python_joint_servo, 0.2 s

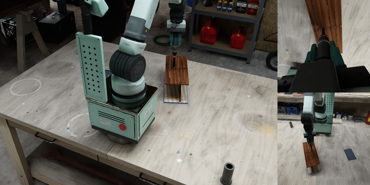R joints 10 26 7 104 -5 50 -22, 465 -69 286, 0 -1 -100, 37 -93 1, 31. Camera -927 -554 1003, 72 37 -58, 45 -89 -1
arm.servo_j([0.176, 0.462, 0.125, 1.818, -0.083, 0.864, -0.392])
arm.gripper.move(0.031)

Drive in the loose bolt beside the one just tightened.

arm.servo_j([0.177, 0.454, 0.125, 1.838, -0.082, 0.853, -0.391])
arm.gripper.move(0.000)
